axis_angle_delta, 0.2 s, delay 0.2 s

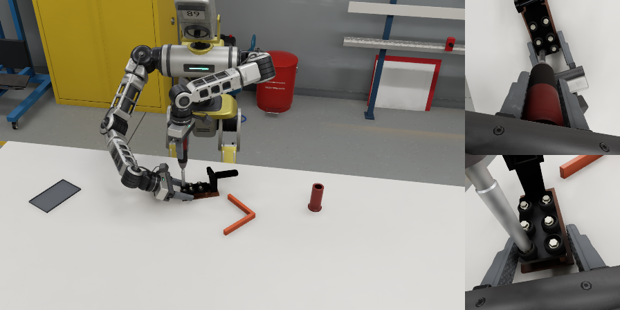R 483 -13 17, -24 85 -46, 96 26 0, 58. L 474 -27 181, 0 -1 -100, 95 -30 1, 33. Base. Camera 1684 151 1055, -81 -1 -59, -3 100 2

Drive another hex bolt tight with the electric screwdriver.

right position: 0.0 0.0 -0.2; rotation: -0.84 -0.55 -0.04 0.3; gripper: 4.5
left position: -0.5 2.0 1.2; rotation: 0.08 0.00 -1.00 9.1; gripper: 1.0
base: 0.0 0.0 0.0
